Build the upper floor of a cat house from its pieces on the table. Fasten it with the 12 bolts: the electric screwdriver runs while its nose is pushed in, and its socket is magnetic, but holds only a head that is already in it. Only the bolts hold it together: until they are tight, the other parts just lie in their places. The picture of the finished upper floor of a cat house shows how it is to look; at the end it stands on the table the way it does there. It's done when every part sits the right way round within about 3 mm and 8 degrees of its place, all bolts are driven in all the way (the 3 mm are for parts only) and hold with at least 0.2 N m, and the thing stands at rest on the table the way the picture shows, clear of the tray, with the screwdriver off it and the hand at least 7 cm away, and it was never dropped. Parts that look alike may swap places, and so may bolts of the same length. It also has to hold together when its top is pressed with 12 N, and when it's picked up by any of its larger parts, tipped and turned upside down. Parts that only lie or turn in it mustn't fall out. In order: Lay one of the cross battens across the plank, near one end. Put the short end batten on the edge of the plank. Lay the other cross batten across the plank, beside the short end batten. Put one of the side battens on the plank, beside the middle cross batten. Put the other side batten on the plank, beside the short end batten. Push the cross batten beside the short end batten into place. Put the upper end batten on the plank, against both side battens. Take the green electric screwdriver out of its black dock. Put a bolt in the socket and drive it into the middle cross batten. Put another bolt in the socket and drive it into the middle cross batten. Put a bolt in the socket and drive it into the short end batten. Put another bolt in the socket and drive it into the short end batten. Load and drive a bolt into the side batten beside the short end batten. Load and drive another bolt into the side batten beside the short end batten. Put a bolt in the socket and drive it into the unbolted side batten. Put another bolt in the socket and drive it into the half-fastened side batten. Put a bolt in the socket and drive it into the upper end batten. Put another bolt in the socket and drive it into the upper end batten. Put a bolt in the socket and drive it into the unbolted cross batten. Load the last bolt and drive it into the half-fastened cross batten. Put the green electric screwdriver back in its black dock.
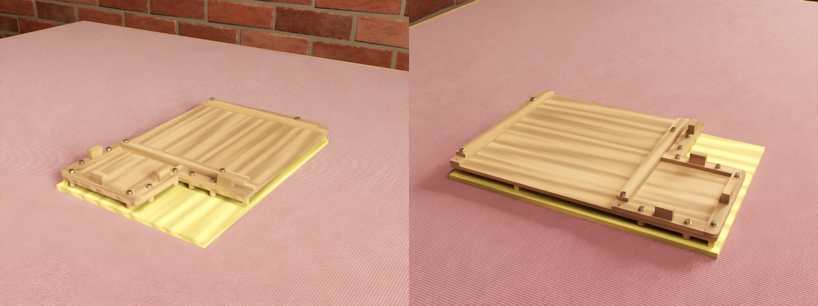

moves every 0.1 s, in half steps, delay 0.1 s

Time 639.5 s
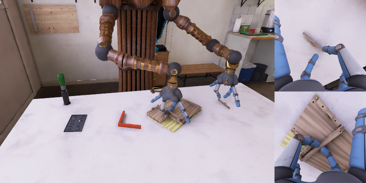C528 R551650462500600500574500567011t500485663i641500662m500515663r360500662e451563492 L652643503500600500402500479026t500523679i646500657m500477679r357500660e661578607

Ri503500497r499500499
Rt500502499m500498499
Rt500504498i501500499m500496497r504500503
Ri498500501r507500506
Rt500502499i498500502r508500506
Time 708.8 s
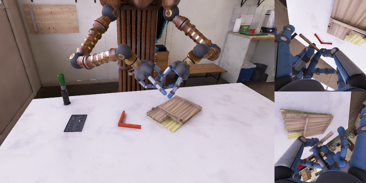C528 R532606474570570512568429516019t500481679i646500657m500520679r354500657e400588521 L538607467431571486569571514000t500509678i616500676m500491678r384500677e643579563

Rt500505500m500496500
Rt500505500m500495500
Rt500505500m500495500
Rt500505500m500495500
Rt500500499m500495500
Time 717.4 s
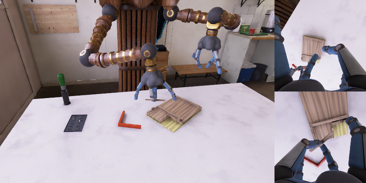C528 R527624460515599503468507405003t500489678i616500677m500512678r384500677e425577502 L604584493500600500598500520026t500522679i646500657m500477679r354500658e669529573

R500538482500554518500e542502493
R497548476500542514500
R495556476499526508500
R496554480498512502500
R498540486
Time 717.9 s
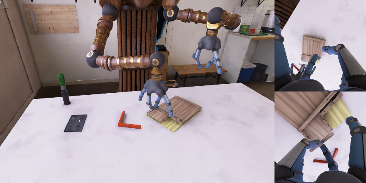C528 R527636454500600501429501430003t500489678i616500677m500512678r384500677e435579501 L604584493500600500598500520026t500523679i646500657m500477679r354500658e669528573

R499522492
R500508498m500490494
hold
R498498502
hold
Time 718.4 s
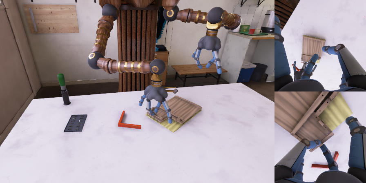C528 R527642451500600500428500431003t500489678i616500677m500512678r384500677e436581502 L604584493500600500598500520026t500523679i646500657m500477679r354500658e669528573

Rm500489494
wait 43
Rm499490494
hold
hold
hold
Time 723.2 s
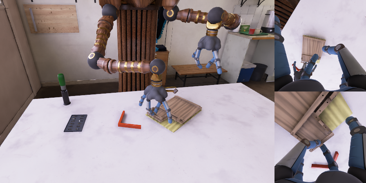C528 R527642451500600500428500431003t500490678i616500677m500512678r384500677e436581502 L604584493500600500598500520026t500523679i646500657m500477679r354500658e669528573

hold
hold
hold
hold
Rm500490495
Rt500508496
hold
Rm500489494
Rt500507496
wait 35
R498502502
R498506502500500502500
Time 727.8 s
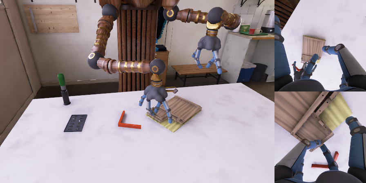C528 R527642451500600500428500431003t500490678i616500677m500513679r384500677e436581502 L604584493500600500598500520026t500523679i646500657m500477679r354500658e669528573

R500510502500498504500
R502512504500498504500e513492492
R500512504500498502500
R498508502
R498504502500500500500
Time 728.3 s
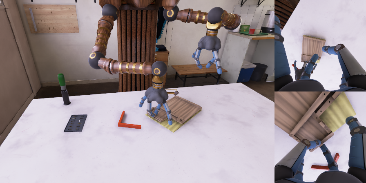C528 R527645452498600500429499430003t500490678i616500677m500513679r384500677e438580502 L604584493500600500598500520026t500523679i646500657m500477679r354500658e669529573

R498502502
R498502502
R498504500m500488493
R498506500
R498506502
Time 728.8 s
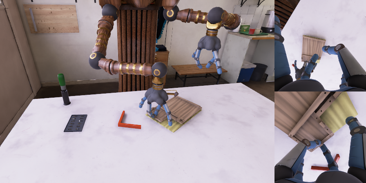C528 R527646452498600500429499430003t500490678i616500677m500513679r384500677e438581502 L604584493500600500598500520026t500523679i646500657m500477679r354500658e669528573

hold
R498506502
hold
R496508502
hold
R498508500t500506497
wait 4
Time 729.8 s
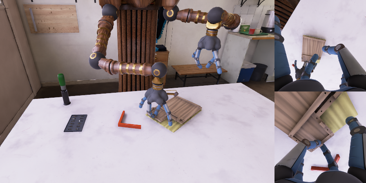C528 R528647452498600500429499430003t500491678i616500677m500513678r384500677e438581502 L604584493500600500598500520026t500523679i646500657m500477679r354500658e669529573

hold
hold
hold
hold
hold
hold
hold
hold
hold
hold
Rt500505497
hold
hold
hold
hold
hold
hold
hold
hold
hold
hold
hold
hold
hold
hold
hold
hold
hold
hold
hold
hold
hold
Rm501487492
hold
R498508502
hold
hold
Rm500487493
hold
hold
hold
hold
hold
hold
hold
hold
hold
hold
hold
hold
hold
hold
Rt500504498
hold
Rm501487492
hold
hold
hold
hold
hold
hold
hold
hold
hold
hold
hold
hold
Rm500486492
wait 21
Rt500502499m500493496
R498506502t500499500m500499500
R498504502m500501500
R498502500t500498500m500501500
R498498500t500497500m500502499
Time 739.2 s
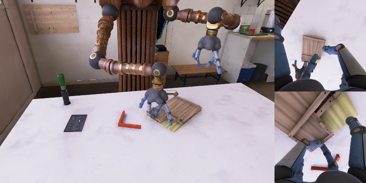C528 R527647452498600500429499430004t500490678i616500677m500514679r384500677e438581502 L604584493500600500598500520026t500523679i646500657m500477679r354500658e669529573

R498496502t500496500i502500499m500503499r498500499
R498494502t500489501i513500493m500509500r486500493
R496492502i517500491m500507501r480500489
R496492502i521500487r481500488
Rr486500490
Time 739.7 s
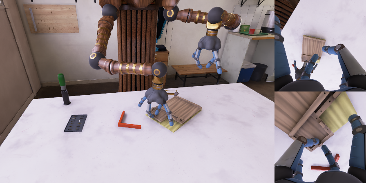C528 R527646451498600500429499430019t500481678i623500673m500519678r376500673e438581502 L604584493500600500598500520026t500523679i646500657m500477679r354500658e669528573

Ri510500492r489500491
Ri507500495
Rr495500496
Ri504500497
hold
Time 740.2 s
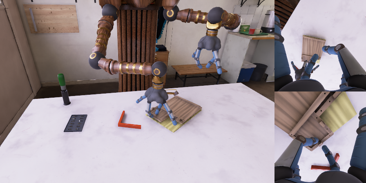C528 R527645452498600500429499430025t500477678i643500659m500522679r356500659e438581502 L604584493500600500598500520026t500523679i646500657m500477679r354500658e669528573

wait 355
R498498502
R498492502
R498484504
R498472502
R498462500e503480488
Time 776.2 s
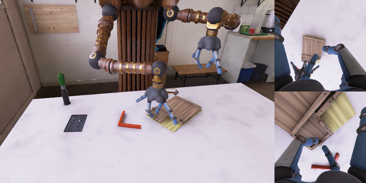C528 R527644452498600500429499430025t500477678i646500657m500522679r354500658e438580502 L604584493500600500598500520026t500523679i646500657m500477679r354500658e669528573

R500466500
R500478502
R500490502
R498494500
hold
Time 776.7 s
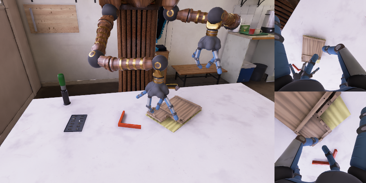C528 R528637452498600500429498430025t500477678i646500657m500522679r354500658e437577500 L604584493500600500598500520026t500522679i646500657m500477679r354500658e669528573

hold
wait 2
B500497500
B500488500
B500475500
B500461501
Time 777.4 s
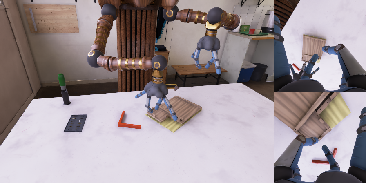C528 R526637451497600500429498430025t500477678i646500657m500522679r354500658e435577500 L603584493499600500598501520026t500523679i646500657m500477679r354500658e667528573

B500451501
B500444500
B499442500
B499443501
Rm500501500 B500448501
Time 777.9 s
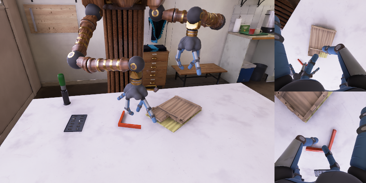C528 R495637445498600501429499430025t500477678i646500657m500522679r354500658e408577494 L571584487500600501598500520026t500522679i646500657m500477679r354500658e640528567

B500457501
B500469500
B500482500
hold
hold
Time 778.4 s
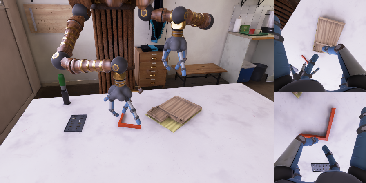C528 R478637442498600501429499429026t500477678i646500657m500523679r354500658e388577490 L554584484500600501598500520026t500522679i646500657m500477679r354500658e620528564

hold
hold
hold
hold
hold
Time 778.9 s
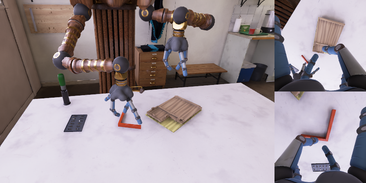C528 R479637442498600500429499429026t500477678i646500657m500523679r354500658e389577490 L555584484500600500598500520026t500522679i646500657m500477679r354500658e620528564

hold
hold
hold
hold
hold
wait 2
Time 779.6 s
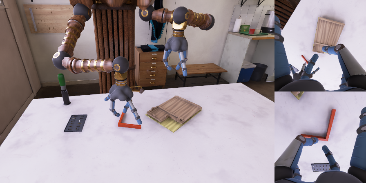C528 R479637442498600500429499429026t500477678i646500657m500523679r354500658e388577490 L555584484500600500598500520026t500523679i646500657m500477679r354500658e620528564

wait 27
Rt500489504m500510504
Rt500462509m500537508
Rt500444507m500566505
Rt500434498m500569498
Rt500450492m500552492
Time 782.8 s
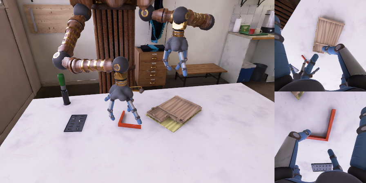C528 R479637442498600500429499429121t500430688i646500657m500571687r354500658e388577490 L555584484500600500598500520026t500523679i646500657m500477679r354500658e620528564

Rt500471492
hold
hold
hold
hold
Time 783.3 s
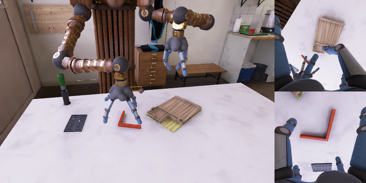C528 R479637442498600500429499429196t500390679i646500657m500609679r354500658e388577490 L555584484500600500598500520026t500523679i646500657m500477679r354500658e620528564

Lt500507503i497500503m500493503r502500502
Lt500531509i487500510m500469508r512500510
Lt500553508i475500517m500439506r525500517
Lt500563500i469500517m500431499r531500517
Lt500553493i476500512m500443492r524500512
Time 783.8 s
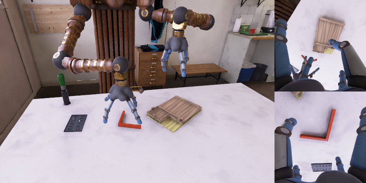C528 R479637442498600500429499429196t500390679i646500657m500609679r354500658e388577490 L555584484500600500598500520111t500565688i628500670m500434688r372500671e620528564

Lt500536491r513500505
hold
hold
hold
Lt500499500
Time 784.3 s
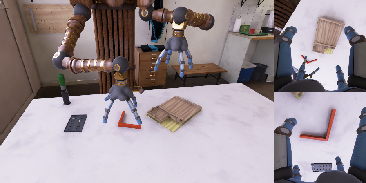C528 R479637442498600500429499429196t500390679i646500657m500609679r354500658e388577490 L555584484500600500598500520195t500611679i610500679m500391679r390500679e620528564

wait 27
Lt500498500i499500500m500501500r502500500
R490498501 L488498503t500493500i493500500m500506500r507500500
R478496500 L476498503t500488500i488500500m500512500r512500500
R452492499 L452496503t500489500i489500500m500511500r512500500
R425488498 L426496504t500492500i490500499m500511499r512500500
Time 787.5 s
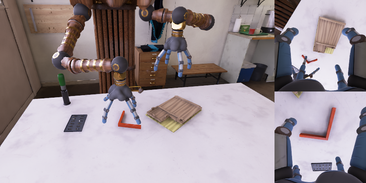C528 R477637442498600500429498429196t500390679i646500657m500609679r354500658e387578491 L553584484499600500598500520185t500603679i602500679m500398679r398500679e619529563

R407484500e431504517 L408498506t500494500i490500500m500511500r512500500e470498441
R400484503500502500500e419494517 L402500506t500495500i489500500m500511500r512500500
R398484501e413474511 L400500507t500494500i488500500m500512500r512500500
R400484501502502500500e419476515 L398498509t500493500i489500500m500511500r512500500
R401482498e424478518 L396498507t500492500i489500500m500511500r512500500
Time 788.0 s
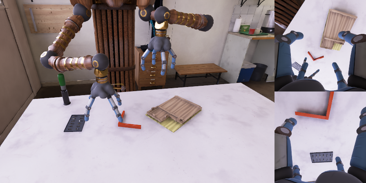C528 R452633442498600499429498430196t500390679i646500657m500609679r354500658e365577496 L529584485500600500598500520155t500591679i585500679m500416679r417500679e611528547

R399484497502502500500e419462515 L392498507t500491500i489500500m500512500r512500500
R395484495 L392498507t500491500i489500500m500512500r512500500
R393484495e433482531 L394498507t500491500i488500500m500512500r512500500
R395486497502502500500 L394500509t500491500i488500500m500512500r512500500
R399484497e443486534 L394504507t500490500i488500500m500512500r512500500e423500434
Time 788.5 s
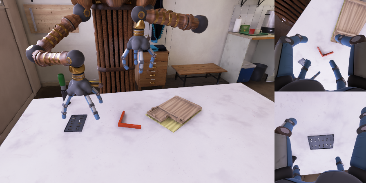C528 R424629440499600500428499431196t500390679i646500657m500609679r354500658e342571504 L499584486500600501598500520124t500577679i568500679m500433679r435500679e594528527

R399484499 L396504507t500489500i488500500m500512500r512500500
R393482499500502502500e446484540 L402498506t500488500i487500500m500512500r512500500
R392480501 L404496506t500488500i488500500m500511500r505500500
R394480501500502500500e450482542 L404498506t500488500i494500500m500506500r505500500
R396482501 L402502506t500488500i496500500m500504500r503500500
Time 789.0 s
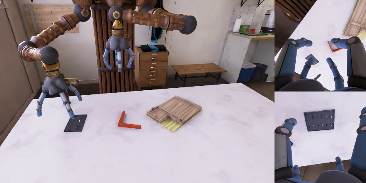C528 R394625440499600500427499432196t500390679i646500657m500609679r354500658e325568517 L470584488500600501598500520088t500559679i549500679m500451679r452500679e571527510

R397482499 L400500505t500499499i497500499m500503499r503500499e407496462
R400482501500502502500 L398500505t500496499i491500498m500509498r509500498
R401480500e465478532 L398502509t500492497i485500495m500515495r515500495
R403480500500502500500 L397500511t500486496i481500493m500518493r519500493
R400476501e471476529 L394496509t500489497e395490481
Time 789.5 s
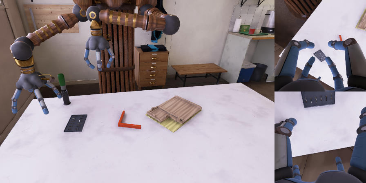C528 R367621439500600500426500433196t500390679i646500657m500609679r354500658e313563529 L444585489500600501598499520070t500550678i541500678m500459678r459500678e544526500

R397478499500502500500 L394496507498502500500t500503503i513500505m500487505r487500505
R397482497e476476523 L396500505t500506504
R407484498 L400502505i515500505m500485505
R418484501498502502500 L404502506r494500501e406498502
R440488502e489486509 L406500508
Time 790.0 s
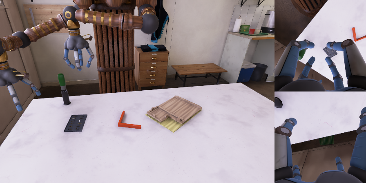C528 R336615438501600500426501433196t500390679i646500657m500609679r354500658e305557537 L411585490501600501598498519067t500544679i543500679m500457679r457500679e514525496

R462490500 L406494508
R482490500 L410492508
L416498505
L434498503
L460498502
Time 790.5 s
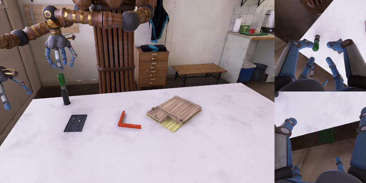C528 R326614438500600500425500434196t500390679i646500657m500609679r354500658e303554539 L387585491501600501598499519069t500544679i544500679m500456679r455500679e488523500

L482498502
hold
L502498502498500502500
hold
hold
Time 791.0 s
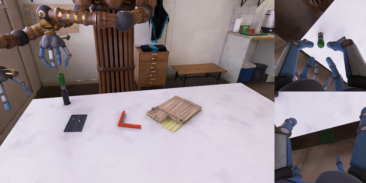C528 R326614438500600500425500434196t500390679i646500657m500609679r354500658e303554539 L379585491500600500598500519069t500544679i544500679m500456679r455500679e482523502

hold
L502498504
hold
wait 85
L502502502
L502506500
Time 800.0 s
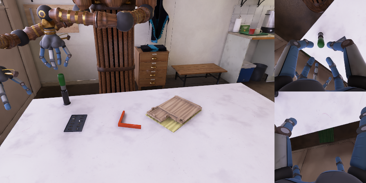C528 R326614438500600500425500434196t500390679i646500657m500609679r354500658e303554539 L379585491500600500598500519069t500544679i544500679m500456679r455500679e483523502

L504516500e496504502
L504528502
L506538503
L506548501
L502554502
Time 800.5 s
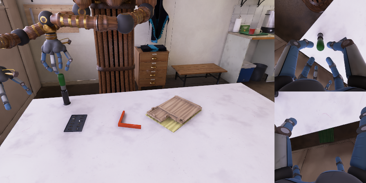C528 R326614438500600500425500434196t500390679i646500657m500609679r354500658e303554540 L379593491500600500598500519069t500544679i544500679m500456679r455500679e483526502

L502562502e494530505
L502560502
L502550502
L502540504
L502530504
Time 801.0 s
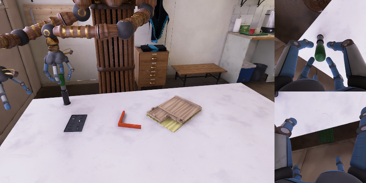C528 R326614438500600500425500434196t500390679i646500657m500609679r354500658e303554539 L379607491500600500598500519069t500544679i544500679m500456679r455500679e483534503

L500518504
L500510504
L500506504
hold
L502498502
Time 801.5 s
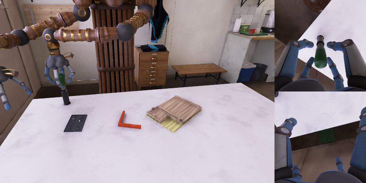C528 R326614438500600500425500434196t500390679i646500657m500609679r354500658e303554539 L379613491500600500598500519069t500544679i544500679m500456679r455500679e483537503

Lt500497500i497500500m500503500r503500500
Lt500495500i495500500m500505500r505500500
Lt500495500i495500500m500505500
Lt500495500i495500500m500505500r505500500
Lt500495500i495500500m500505500r505500500
Lt500495500i495500500m500505500r505500500
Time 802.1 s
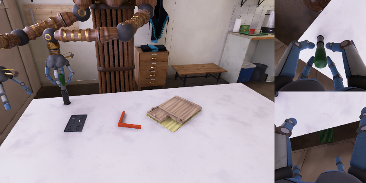C528 R326614438500600500425500434196t500390679i646500657m500609679r354500658e303554539 L379613491500600500598500519059t500539679i540500679m500460679r459500679e483537503

Lt500495500i495500500m500505500r505500500
Lt500495500i495500500m500505500r505500500
Lt500495500i495500500m500505500r505500500
Lt500495500i494500500m500505500r505500500
Lt500495500i494500500m500505500r505500500
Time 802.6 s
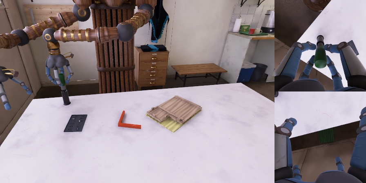C528 R326614438500600500425500434196t500390679i646500657m500609679r354500658e303554539 L379613491500600500598500519043t500531679i532500679m500468679r468500679e483537503

Lt500499500i494500500m500505500r505500500
Li499500500m500505500r505500500
Lm500506500r505500500
Lt500498499i496500498m500502499r502500499
Lt500487494i480499490m500516491r516500491
